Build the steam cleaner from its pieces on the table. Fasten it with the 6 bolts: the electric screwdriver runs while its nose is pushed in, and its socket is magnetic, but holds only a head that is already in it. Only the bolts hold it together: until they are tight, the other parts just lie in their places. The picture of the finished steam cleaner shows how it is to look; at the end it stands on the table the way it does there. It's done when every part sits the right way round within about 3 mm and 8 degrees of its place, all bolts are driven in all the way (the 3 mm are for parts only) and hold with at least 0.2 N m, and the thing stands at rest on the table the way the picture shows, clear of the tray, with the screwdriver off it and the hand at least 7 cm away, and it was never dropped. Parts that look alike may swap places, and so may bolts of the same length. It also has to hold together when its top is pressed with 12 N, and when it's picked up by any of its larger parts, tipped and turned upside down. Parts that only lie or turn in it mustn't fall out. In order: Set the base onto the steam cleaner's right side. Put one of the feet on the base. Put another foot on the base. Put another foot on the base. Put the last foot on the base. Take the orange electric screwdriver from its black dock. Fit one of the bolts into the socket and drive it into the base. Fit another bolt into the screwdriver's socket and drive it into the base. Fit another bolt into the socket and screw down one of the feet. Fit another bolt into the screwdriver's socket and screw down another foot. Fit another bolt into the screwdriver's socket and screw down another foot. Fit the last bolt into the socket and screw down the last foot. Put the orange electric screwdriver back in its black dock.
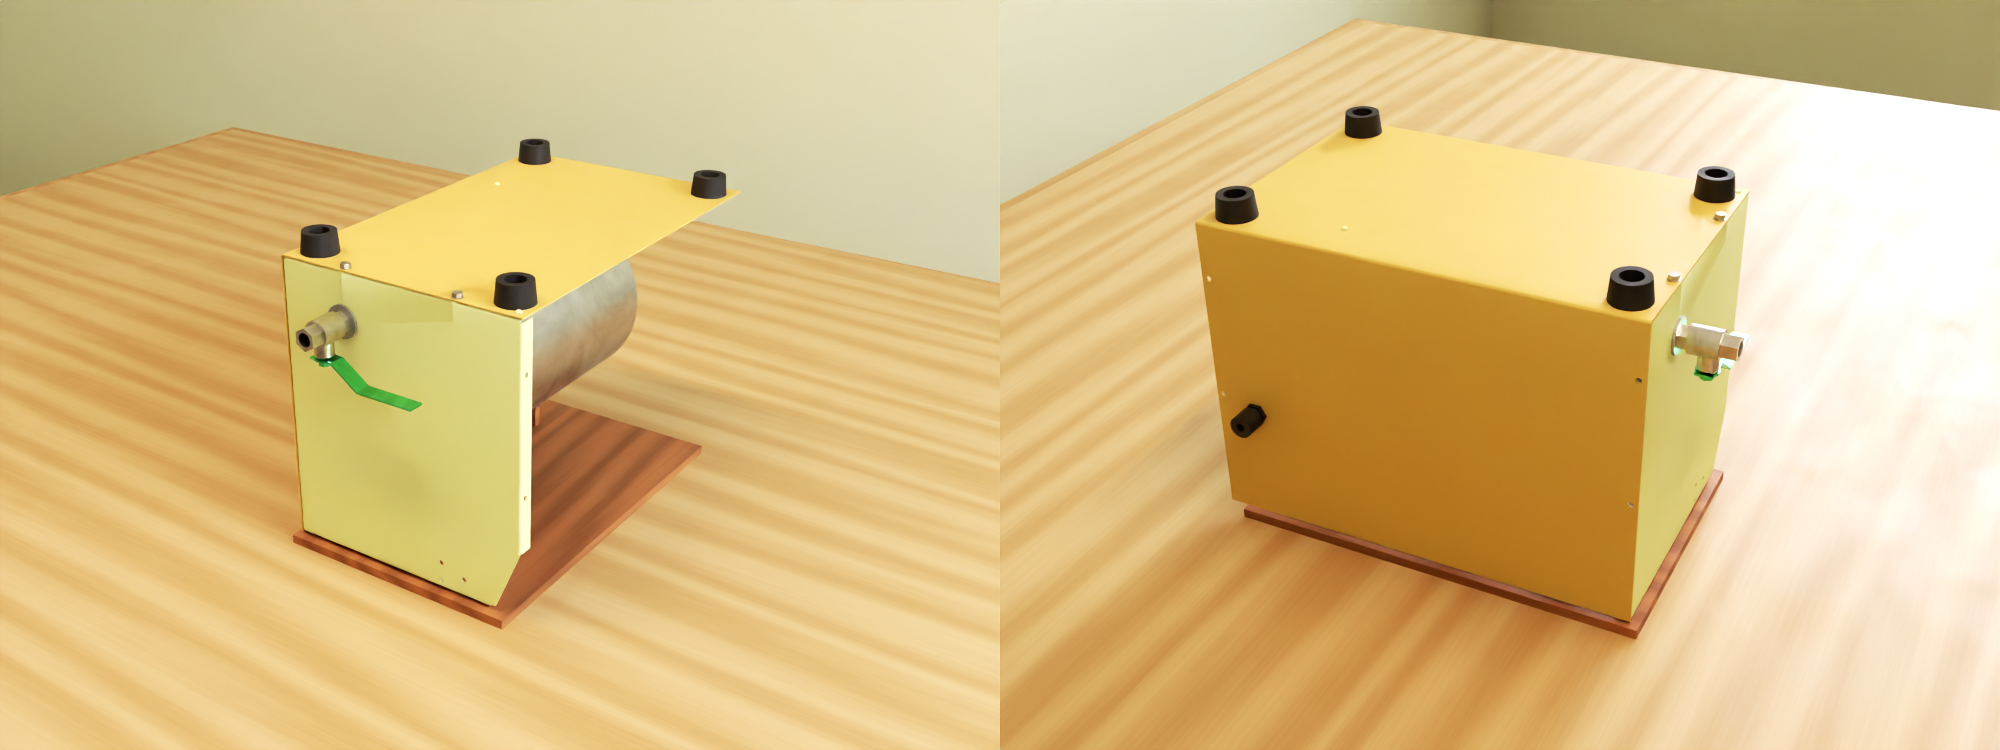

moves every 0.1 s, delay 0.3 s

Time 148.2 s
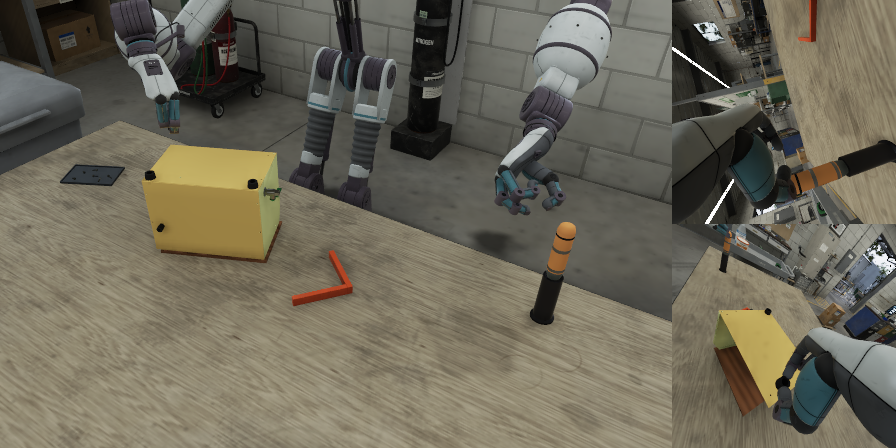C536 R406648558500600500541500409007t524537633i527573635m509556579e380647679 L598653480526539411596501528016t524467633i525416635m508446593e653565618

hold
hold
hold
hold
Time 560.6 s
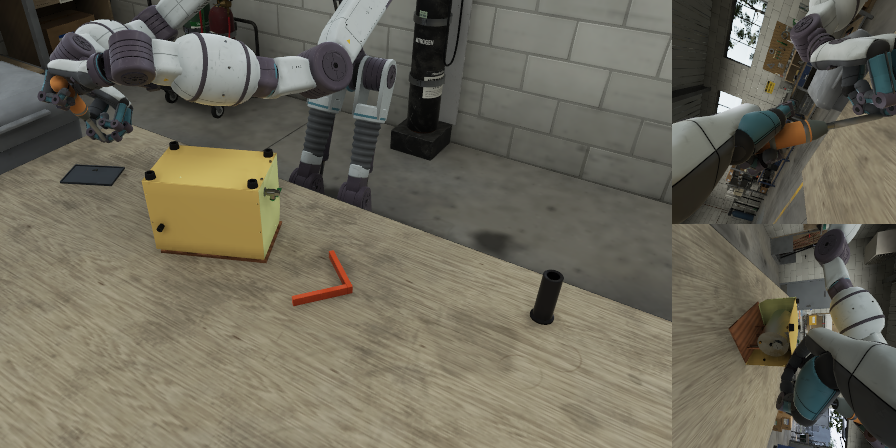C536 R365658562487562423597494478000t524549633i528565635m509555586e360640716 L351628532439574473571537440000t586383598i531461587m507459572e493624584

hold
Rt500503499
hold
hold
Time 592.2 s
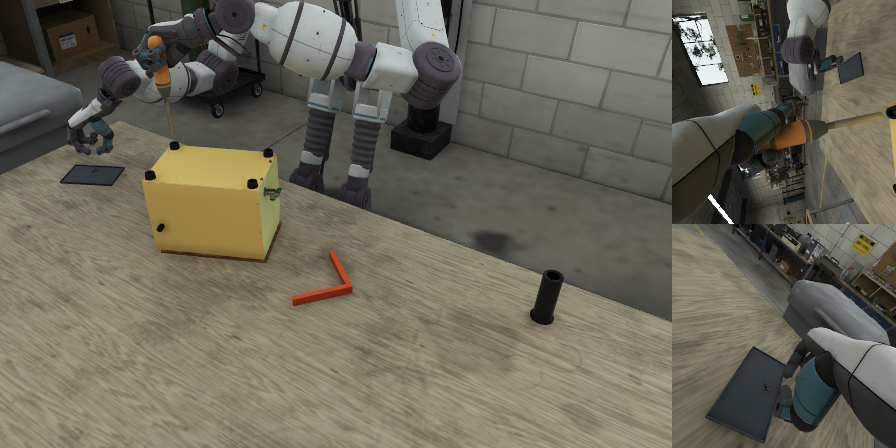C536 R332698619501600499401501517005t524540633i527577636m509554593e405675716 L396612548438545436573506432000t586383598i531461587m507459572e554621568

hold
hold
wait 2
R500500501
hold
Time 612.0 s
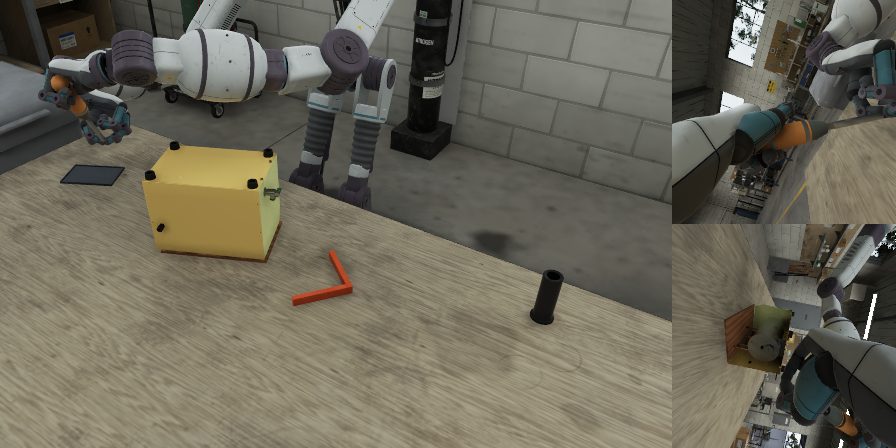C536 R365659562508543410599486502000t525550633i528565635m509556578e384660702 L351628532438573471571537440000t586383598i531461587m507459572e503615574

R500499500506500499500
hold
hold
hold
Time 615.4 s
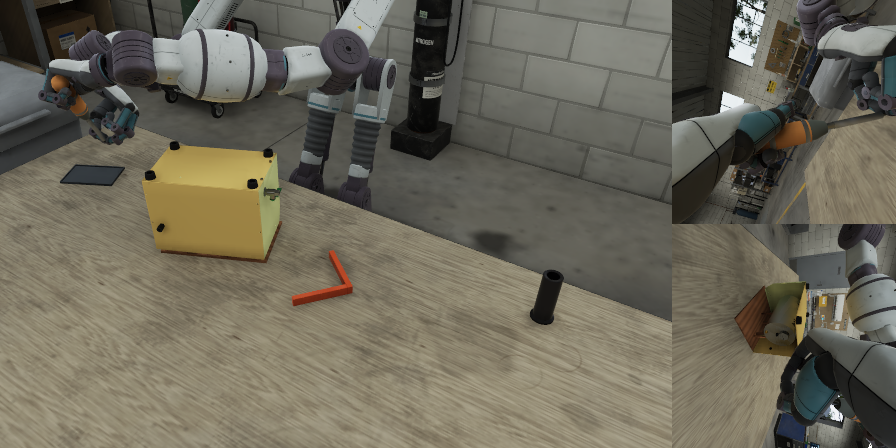C536 R364660563474560425595500467000t524550633i528564635m509555580e382661710 L351628532438573471571537441000t586383598i531461587m507459572e503615574

R500504502
Rt501502499i500498500
Rm500500501
hold
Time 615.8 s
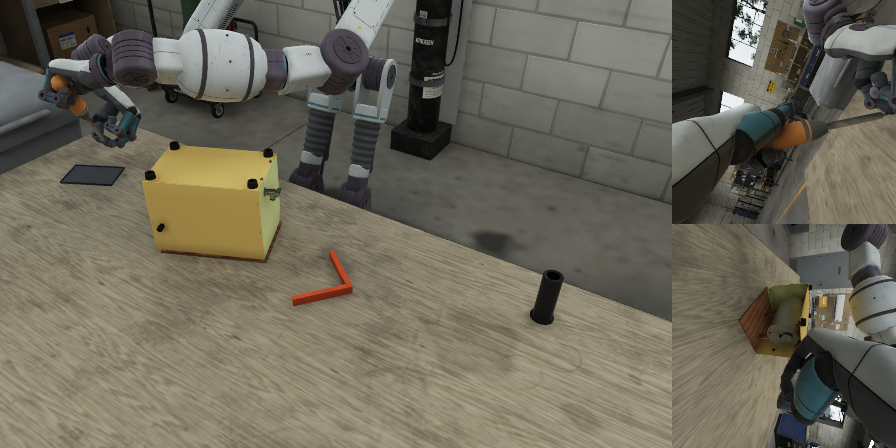C536 R365663565474560425594500467000t524551633i528564635m509555582e383662712 L351628532438573471571537441000t586383598i531461587m507459572e503615574

Ri500499500m500499503
Rm500499504
Rm500499504
Rm500500503
Rm500500502
hold
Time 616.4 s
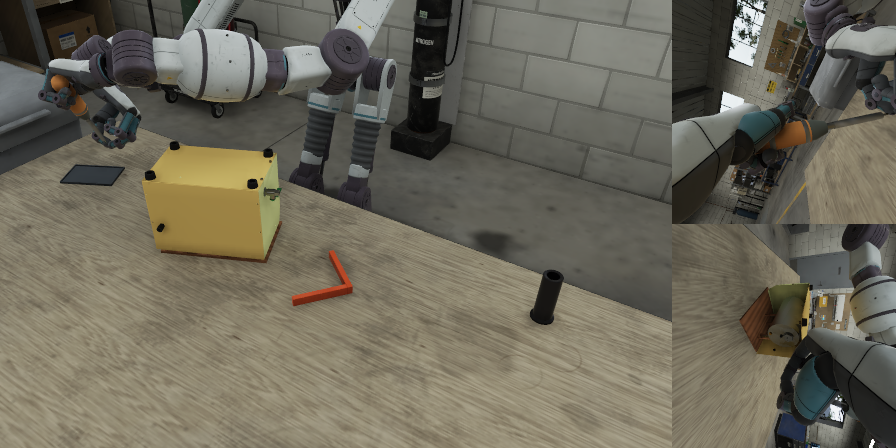C536 R365663565474560425594500467000t524550634i528564635m509554586e383662712 L351628532438573471571537441000t586383598i531461587m507459572e503615574

Rm500500501
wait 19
R501500501 L501498500
R503500509 L502490500
R504500519 L504479498500500499500
R496495525t501501499i500501500m500500501 L515474493494500497500
R484486525t500501499m500500503 L528477487487501495500
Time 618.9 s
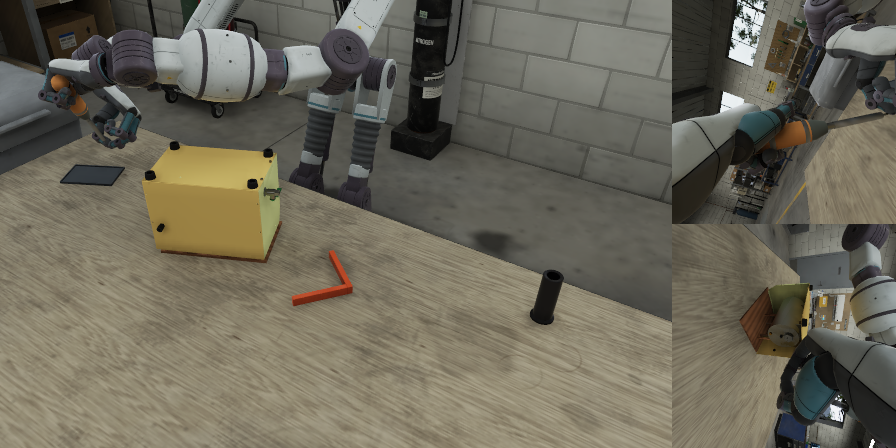C536 R365663565474560425594500467000t524550634i528564635m509554588e383662712 L351628532438573471571537441000t586383598i531461587m507459572e503615574

R473479520t500497499i499505500e486489510 L538483481483501493500
R465476513t500499500i500502500m500500503 L540485478481501492500
R460474510t500496500i499505500 L541485476481501492500e536481483
R459474510t500498500i500502500 L541488476483501492500
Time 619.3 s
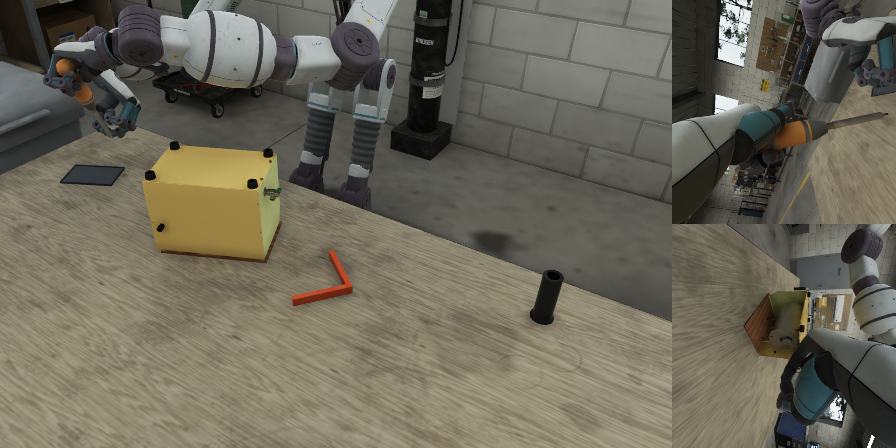C536 R359658576474560424594500467000t524550633i528566635m509554591e380660722 L362618526442570459573522435000t586383598i531461587m507459572e512609568

R465479509t500495500i499505500 L535492480486500493500
R476484507t500493500i499507500 L525498486489500495500
R488492504t500491500i499509500 L514506493494500497500
Rt500490500i499510500 L505509497
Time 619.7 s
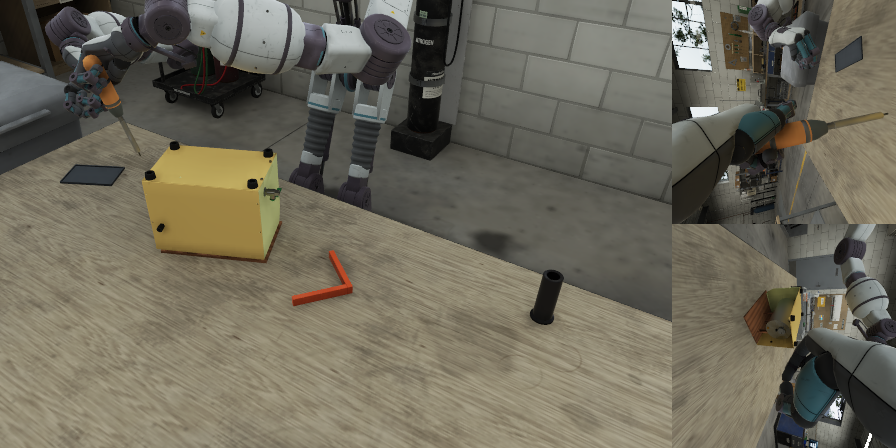C536 R344649580474560424595500468000t524547633i527570635m509554592e373655722 L377613516447563443573499432000t586383598i531461587m507459572e524604563

R499500500t500492500 L499506500
Ri499504500 L499502501
hold
hold
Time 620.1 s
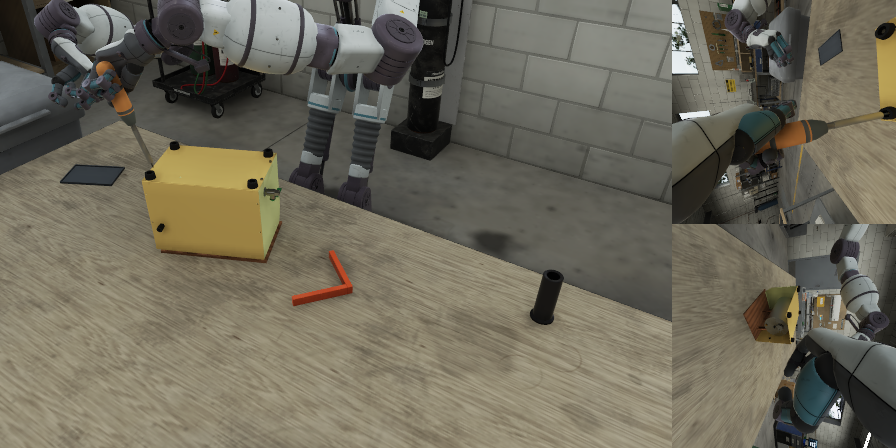C536 R340646582474560425595500467013t524534633i526582635m509554592e370652722 L382615513449559438573492432000t586383598i531460587m507459572e530604562

hold
hold
hold
hold
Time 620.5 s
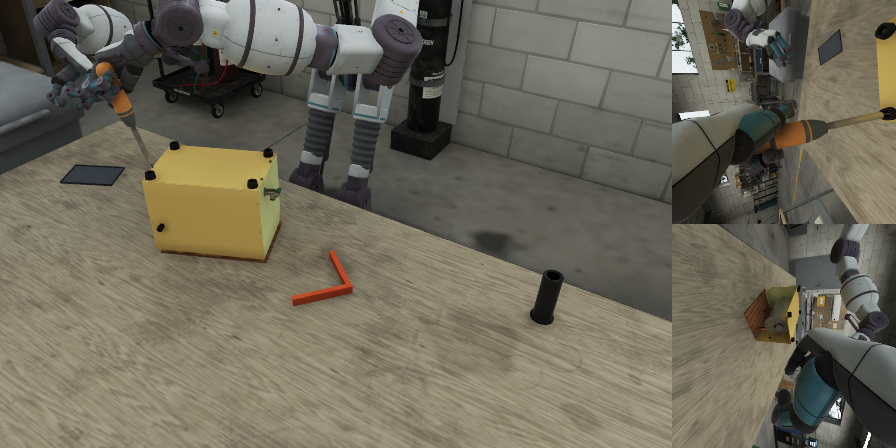C536 R340646582474560425595500467016t524533633i526583635m509554592e370652722 L382615513449559438573492432000t586383598i531460587m507459572e530604562

R500500500
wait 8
L500500500
L499502500
L498504500
L497506500
L497506500
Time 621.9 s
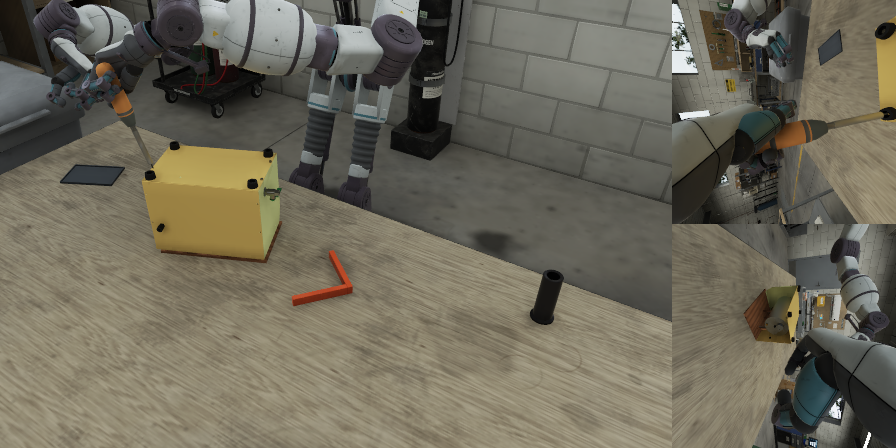C536 R339646582474560425595500467016t524533633i526583635m509554592e370652722 L382616513449559438573492432000t586383598i531460587m507459572e530604562

L498506500
L499505499
L500505500
L500505500
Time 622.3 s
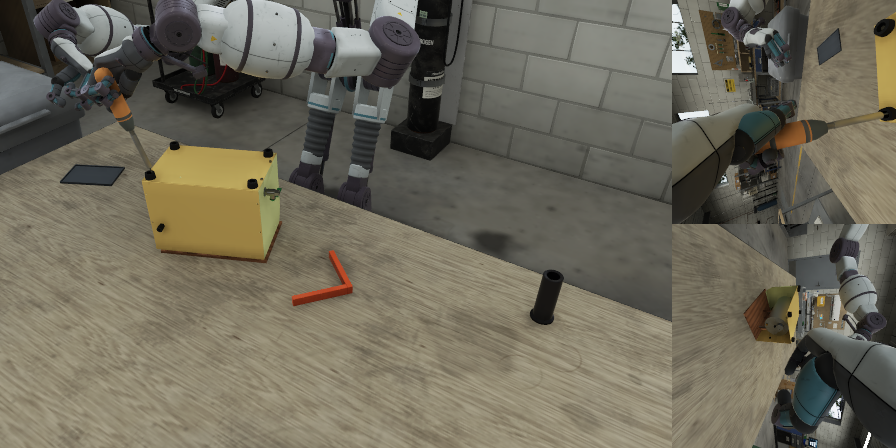C536 R339646582474560425594500467016t524533633i526583635m509554592e370652722 L381618513449559438573492432000t586383598i531460587m507459572e529605563

hold
L501502500
hold
L500500500
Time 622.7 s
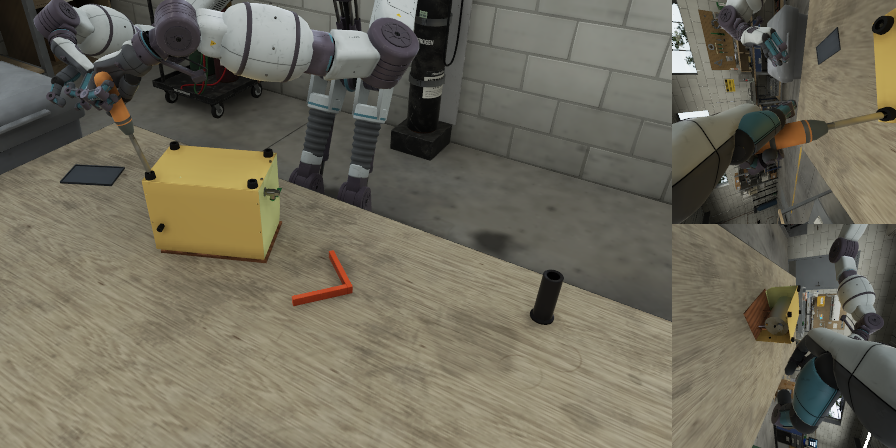C536 R340646582474560425594500467016t524533633i526583635m509554592e370652722 L381620513449560438573492432000t586383598i531461587m507459572e528606563

hold
L500500500
L499500500
hold
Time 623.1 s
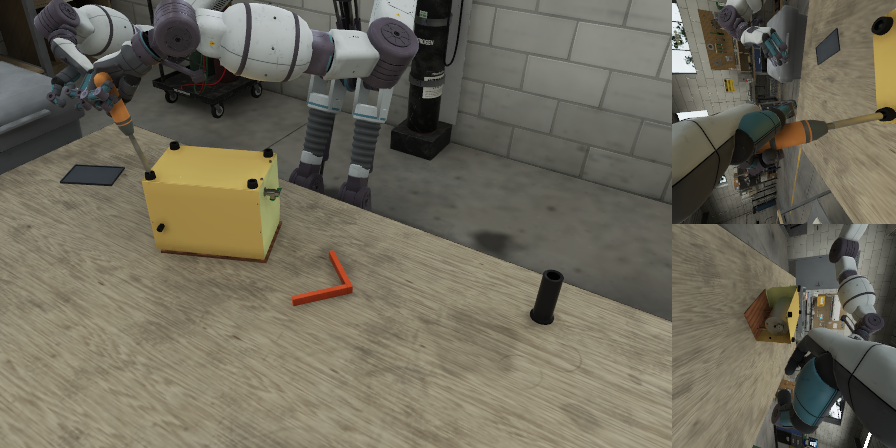C536 R339646582474560425595500467016t524533633i526583635m509554592e370652722 L380620513449560438573491432000t586383598i531460587m507459572e528606563

L499499500
L499499500500500500500
L498499500
hold
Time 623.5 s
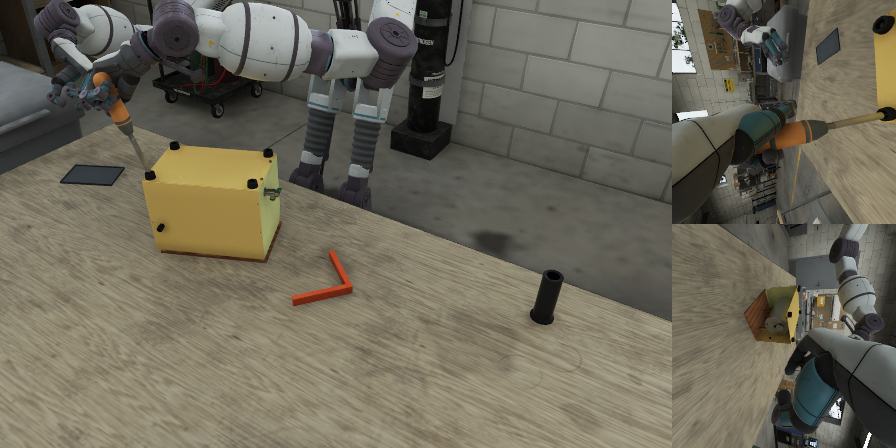C536 R340646582474560425595500467016t524533633i526583635m509554592e370652722 L380620512449560438573491432000t586383598i531461587m507459572e528606563

hold
hold
L503498501500500502500
L508497502499500505500
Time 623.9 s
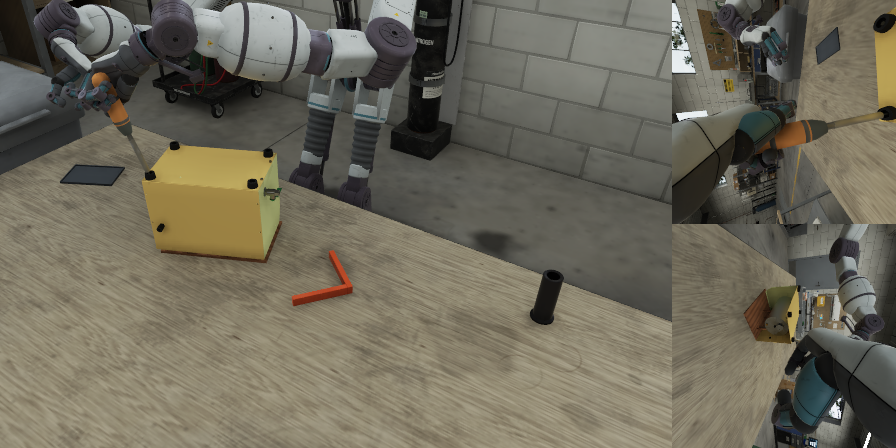C536 R339646582474560425595500467016t524533633i526583635m509554592e370652722 L380620512449560438573491432000t586383598i531460587m507459572e527606563

L511497502499500506500
L512498501500500506500
L511498502500500506500
L510498502499500506500
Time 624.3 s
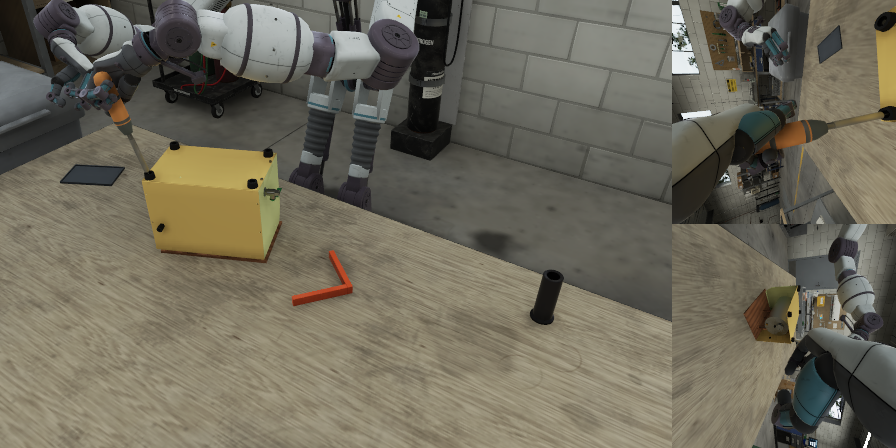C536 R339646582474560425595500467016t524533633i526583635m509554592e370652722 L381619513447557437573494432000t586383598i531460587m507459572e532609563

L510499502499500506500
L511498502499500506500
L511499502500501506500
L510499502500501505500
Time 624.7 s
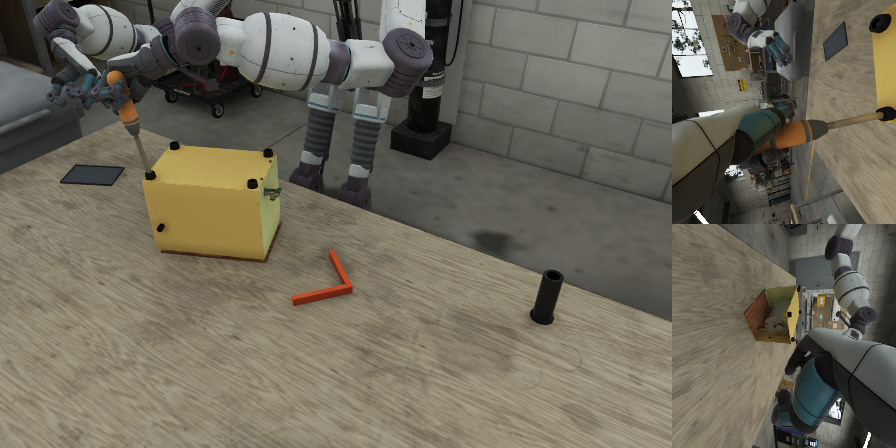C536 R340646582474560425595500467016t524533633i526583635m509554592e370652722 L385618513442551436574499433000t586383598i531460587m507459572e537612564

L507500501500500503500
hold
L499501501500500500500
hold
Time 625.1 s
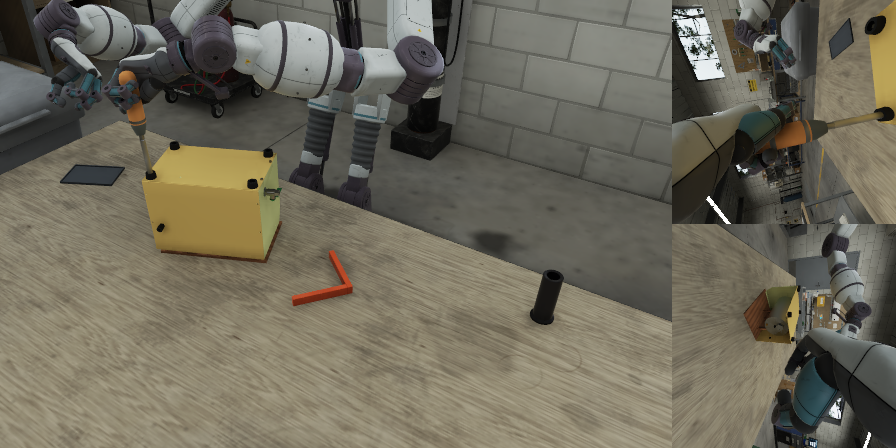C536 R340646582474560425595500467016t524533633i526583635m509554592e370652722 L390618514438546436573505432000t586383598i531460587m507459572e544617566

hold
hold
hold
hold
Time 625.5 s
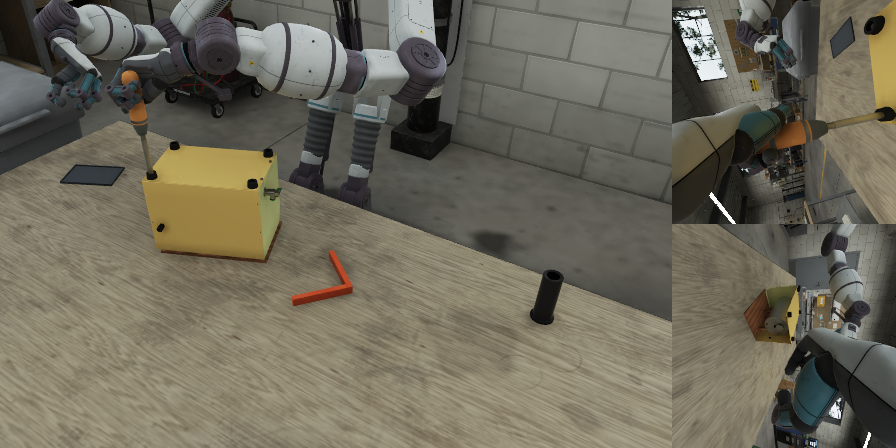C536 R339646582474560425595500467016t524533633i526583635m509554592e370652722 L390618514437545436573506432000t586383598i531460587m507459572e545618566

Le476544525
hold
hold
L501497498
L501499499
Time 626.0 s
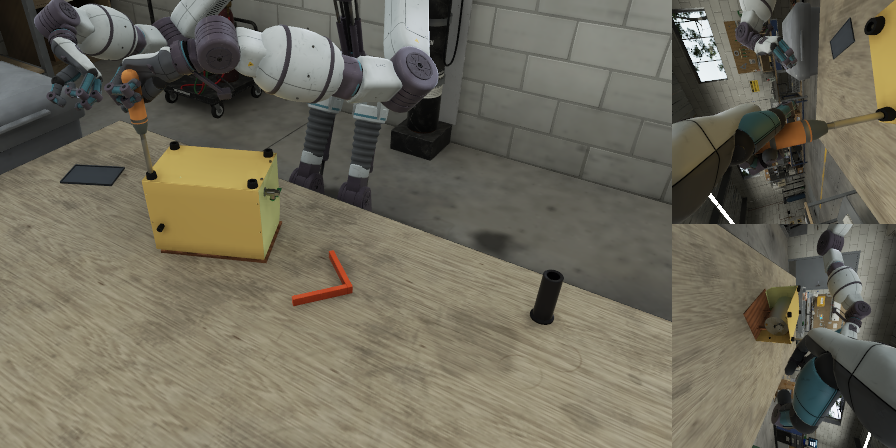C536 R340646582474560425594500467016t524533633i526583635m509554592e370652722 L390618515437545437572506431000t586383598i531460587m507459572e541624569

L501499499
hold
hold
L500499500
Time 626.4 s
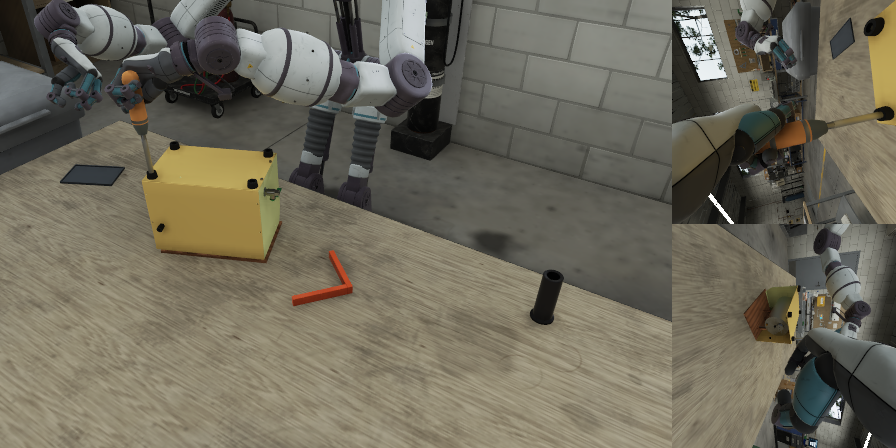C536 R340646582474560425595500467016t524533633i526583635m509554592e370652722 L390618514437545436573506432000t586383598i531460587m507459572e538628572

hold
L500499498
L500500497
hold
hold
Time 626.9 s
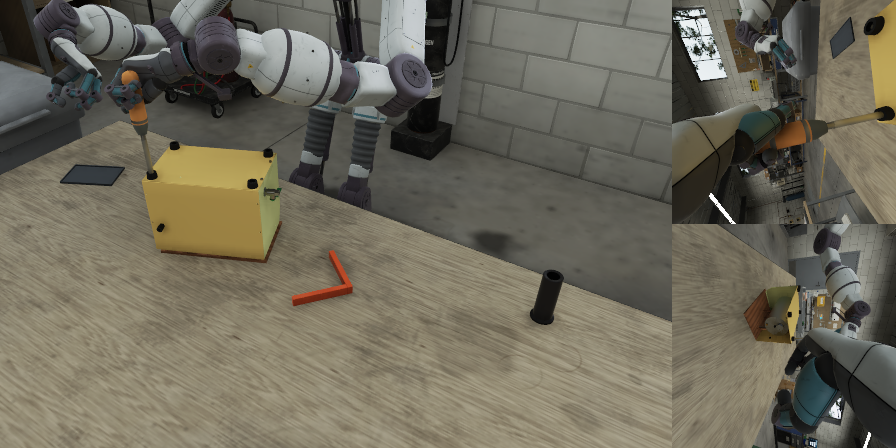C536 R339646582474560425595500467016t524533633i526583635m509554593e370652722 L390618514437545436573506432000t586383598i531460587m507459572e538628572

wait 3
L500500499
hold
L501500500
L501500501
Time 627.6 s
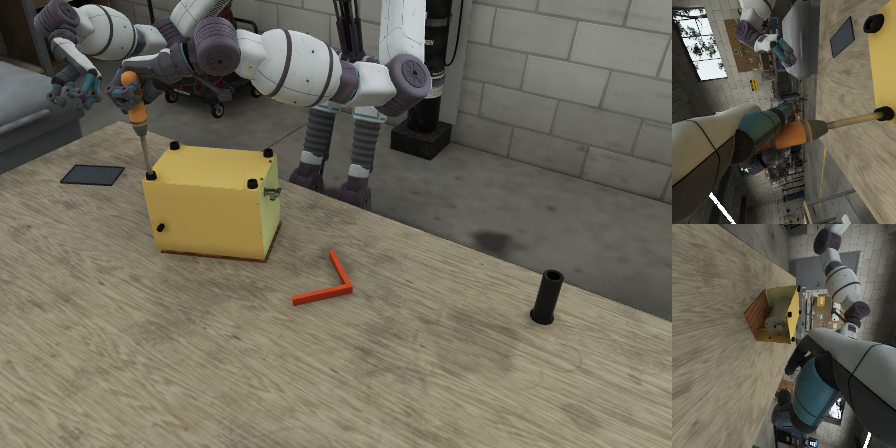C536 R340646582474560425595500467016t524533633i526583635m509554592e370652722 L390618513437545436573506432000t586383598i531460587m507459572e538628572

L500500502
hold
hold
L499500501
